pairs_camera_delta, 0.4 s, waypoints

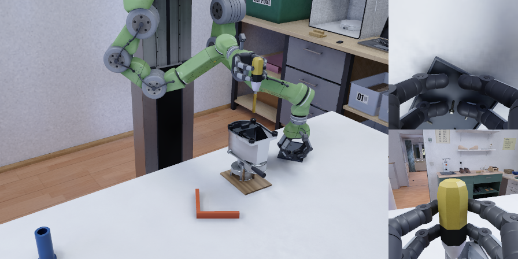R 204 -186 1406, 35 49 -80, -94 14 -32, 26, tips 18 -21 146, 18 21 145, -18 21 146, -18 -21 145. L 382 104 1660, -1 90 44, -99 4 -11, 9, tips 18 12 130, 18 -13 130, -18 -13 131, -18 13 131. Base. Camera 1597, 1 -89 -45

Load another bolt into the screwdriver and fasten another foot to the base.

R: position x=+1 y=+0 z=+0 grip=-15 thumb thumb_x=+0 thumb_y=+32 thumb_z=-16 index index_x=+1 index_y=-46 index_z=-30 middle middle_x=+1 middle_y=-47 middle_z=-31 ring ring_x=+1 ring_y=+44 ring_z=-26 | L: position x=+0 y=+4 z=+3 rotation rx=+0.6 ry=-0.1 rz=+0.0 grip=-6 thumb thumb_x=+0 thumb_y=-1 thumb_z=+0 index index_x=+0 index_y=+4 index_z=-2 middle middle_x=+0 middle_y=+5 middle_z=-2 ring ring_x=+0 ring_y=-5 ring_z=-2 | base forward=+0 left=+0 turn_left=+0.0
